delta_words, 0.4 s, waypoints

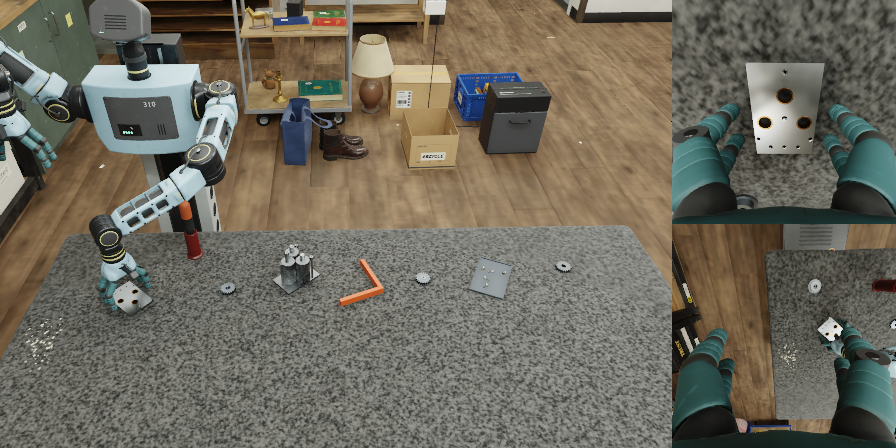R -799 766 1195, 0 100 0, 100 0 2, 112, tips 19 -66 131, 19 66 131, -19 66 131, -19 -66 131. L -584 1116 1066, 0 100 0, -65 0 -76, 91, tips 19 54 131, 19 -53 131, -19 -53 131, -19 53 131. Base. Camera 1146, 0 63 77, 100 0 0

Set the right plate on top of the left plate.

R right 0 L right 3 down 16 near 2 tipaway 0 open 1i500500500m500500500r500500500 B500500500
